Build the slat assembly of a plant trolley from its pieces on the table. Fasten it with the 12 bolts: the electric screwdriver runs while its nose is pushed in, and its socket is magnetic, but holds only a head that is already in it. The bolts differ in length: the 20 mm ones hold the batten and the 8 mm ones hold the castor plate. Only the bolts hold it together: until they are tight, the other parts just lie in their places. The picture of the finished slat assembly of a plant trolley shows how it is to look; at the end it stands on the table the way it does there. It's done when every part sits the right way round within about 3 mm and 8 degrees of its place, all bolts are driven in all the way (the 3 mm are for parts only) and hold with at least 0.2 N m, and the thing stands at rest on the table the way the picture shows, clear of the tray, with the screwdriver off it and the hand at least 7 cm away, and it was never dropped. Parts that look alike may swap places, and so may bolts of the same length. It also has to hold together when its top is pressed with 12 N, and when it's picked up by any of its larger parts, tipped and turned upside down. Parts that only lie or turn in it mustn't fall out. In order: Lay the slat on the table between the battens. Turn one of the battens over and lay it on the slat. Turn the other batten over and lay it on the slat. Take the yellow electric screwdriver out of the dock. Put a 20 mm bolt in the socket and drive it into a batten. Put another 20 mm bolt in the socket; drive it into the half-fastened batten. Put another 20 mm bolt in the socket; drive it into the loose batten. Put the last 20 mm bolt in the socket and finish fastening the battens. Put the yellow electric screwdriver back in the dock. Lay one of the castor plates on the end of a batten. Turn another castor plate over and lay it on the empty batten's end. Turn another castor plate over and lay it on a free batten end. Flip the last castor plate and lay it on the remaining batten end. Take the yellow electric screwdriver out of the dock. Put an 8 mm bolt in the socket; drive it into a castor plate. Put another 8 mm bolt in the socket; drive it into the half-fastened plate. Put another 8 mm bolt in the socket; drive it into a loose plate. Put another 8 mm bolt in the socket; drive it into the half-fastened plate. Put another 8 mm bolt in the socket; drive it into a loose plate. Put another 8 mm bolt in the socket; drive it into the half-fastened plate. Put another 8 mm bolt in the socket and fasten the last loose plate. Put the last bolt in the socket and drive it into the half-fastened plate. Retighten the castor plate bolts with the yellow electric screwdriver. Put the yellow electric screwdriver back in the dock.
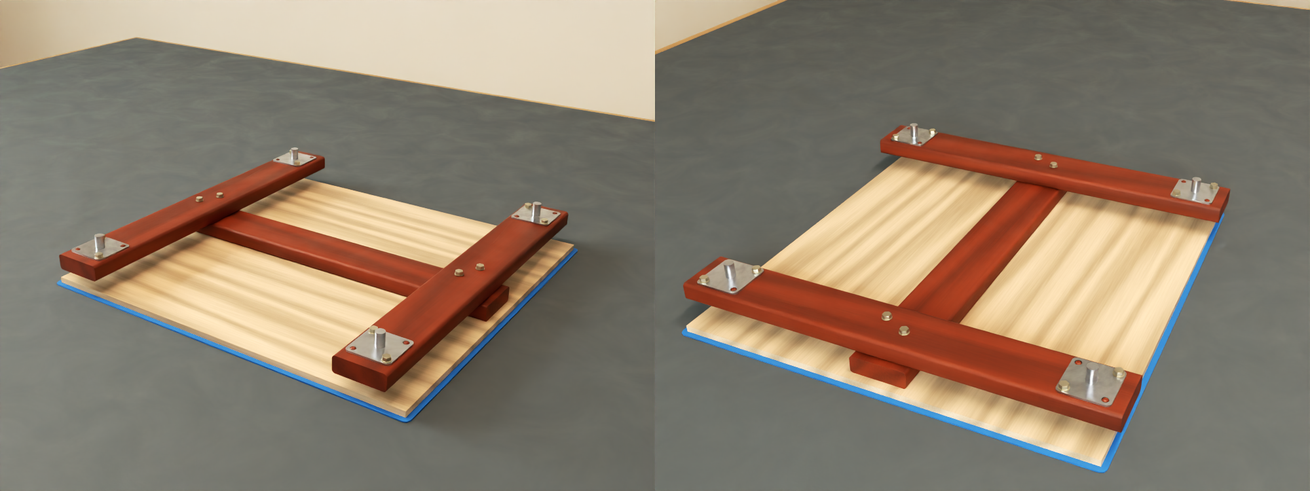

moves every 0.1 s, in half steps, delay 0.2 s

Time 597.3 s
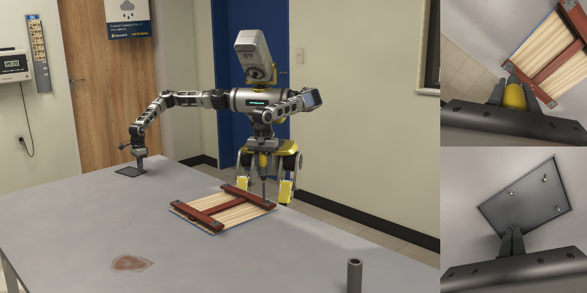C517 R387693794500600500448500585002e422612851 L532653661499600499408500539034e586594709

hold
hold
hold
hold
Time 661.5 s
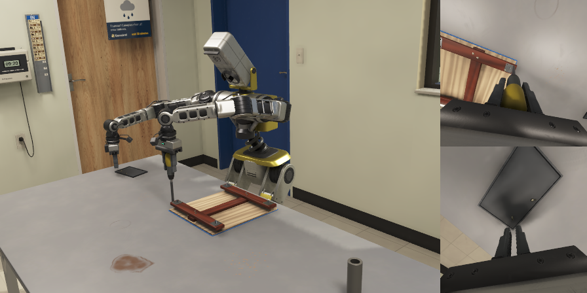C517 R356687798500600500520500402011e412624842 L440652673499600500429499570034e512592679

hold
hold
hold
hold
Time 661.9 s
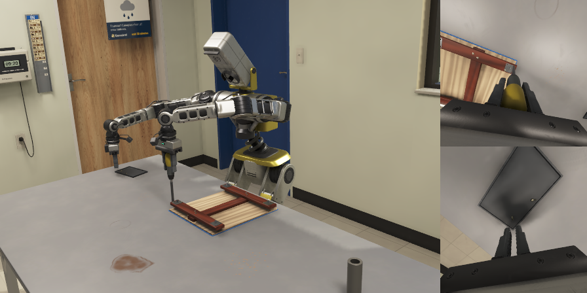C517 R356687798500600500520500402011e412624842 L440652673499600500429499570034e512592679

hold
hold
hold
hold
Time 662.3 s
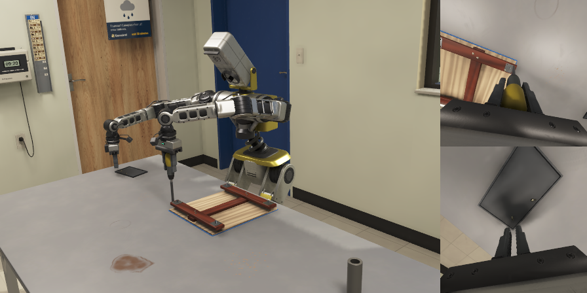C517 R356687798500600500520500402011e412624842 L440652673499600500429499570034e512592679

hold
R507504500
R516510501500498500505
R521514502501496502500
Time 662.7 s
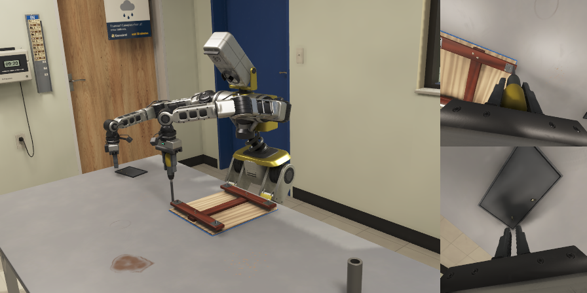C517 R356687798500600500520500402011e412624842 L440652673499600500429499570034e512592679

R524518502500496500500
R519518499500496500497
R510516500
R503512500 L500508500
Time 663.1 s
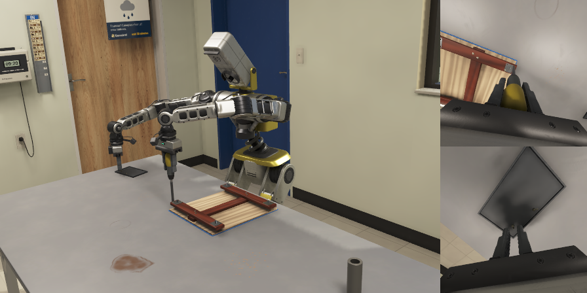C517 R360690798500600500522500402016e413624845 L440652673499600500429499570034e512592679

R500512500
hold
hold
hold
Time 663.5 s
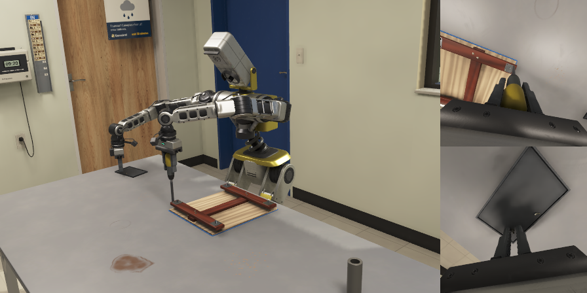C517 R361693798500600500523500403013e414624846 L440652673499600500429500570034e512592679

R500500500500500500494
L499508498
hold
hold
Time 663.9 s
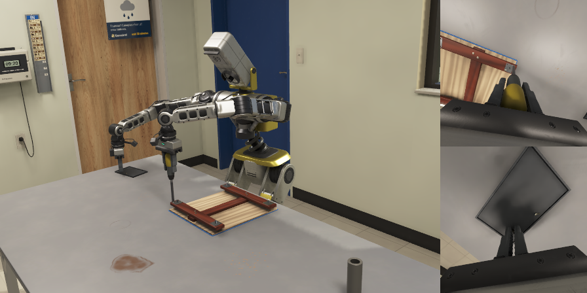C517 R361693798500600500523500403006e414625846 L440652673500600500429500570034e512592679

R500502500500500500497
hold
hold
R500500500500500500507 L499508498
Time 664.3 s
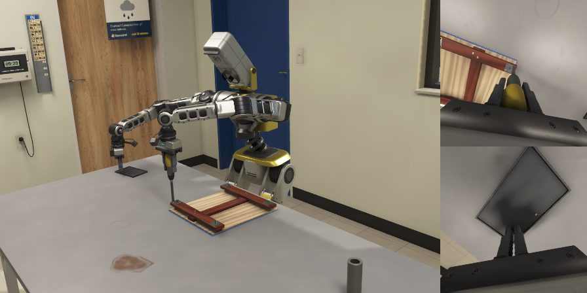C517 R361693798500600500523500403006e414625846 L440652673500600500429500570034e512592679

hold
R503500500
R507500503
R511500505
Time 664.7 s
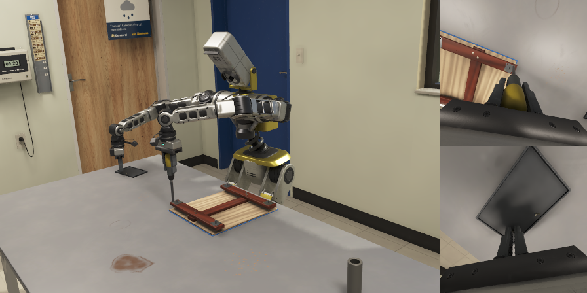C517 R361693798500600500523500403006e414625846 L440652673500600500429500570034e512592679

R511500505
R508500504
R505500504502500499515
R503500500500500500504
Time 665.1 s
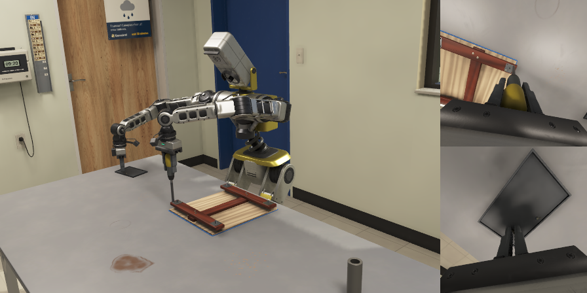C517 R363693799499600500523500403006e414624848 L440652673500600500429500570034e512592679

R502500499500500500500
hold
hold
hold
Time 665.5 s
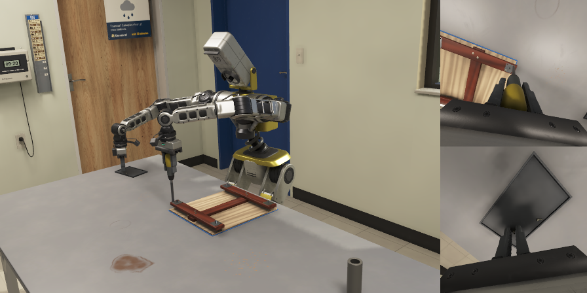C517 R364693799500600500523500403010e415623849 L440652673500600500429500570034e512592679

hold
hold
hold
hold
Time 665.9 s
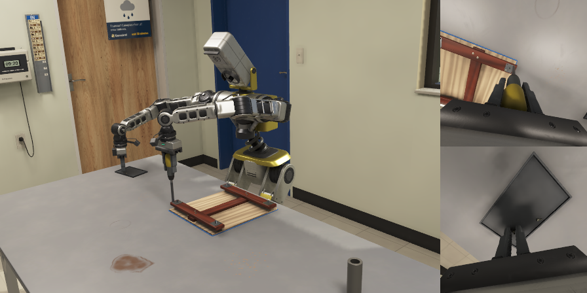C517 R364693799500600500523500403010e415623849 L440652673500600500429500570034e512592679

R497502500
R493500497
R490500497
R488500497
